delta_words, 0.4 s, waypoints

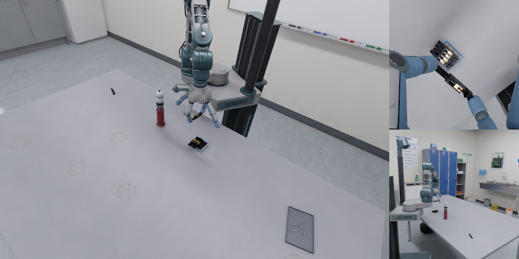R 54 609 768, 0 100 1, 64 -1 77, 67, tips 0 -43 157, 114 0 146, 0 43 157, -114 0 146. Base. Camera 785, 5 67 74, 100 -7 0

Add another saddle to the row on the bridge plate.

R right 25 down 84 near 31 tipnear 1 close 15t500503499i500500500m500496499r500500500 B500500500
